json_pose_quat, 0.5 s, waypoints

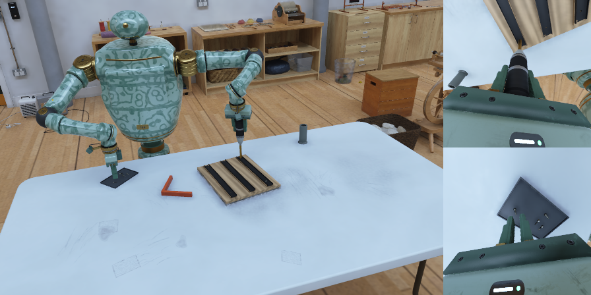R 406 -93 43, -1 0 -100, -96 -27 1, 13. L 281 471 182, -26 7 -96, -25 -97 0, 37. Base. Camera 1844 425 893, -89 -2 -46, 0 100 -5
{"right": {"position": [0.406, -0.093, 0.043], "rotation": [0.003, 0.798, -0.602, -0.002], "gripper": 0.013}, "left": {"position": [0.281, 0.471, 0.182], "rotation": [0.017, -0.983, 0.122, 0.134], "gripper": 0.037}, "base": [0.000, 0.000, 0.000]}

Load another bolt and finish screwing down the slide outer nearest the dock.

{"left": {"position": [0.281, 0.472, 0.179], "rotation": [0.014, -0.983, 0.123, 0.134], "gripper": 0.027}}
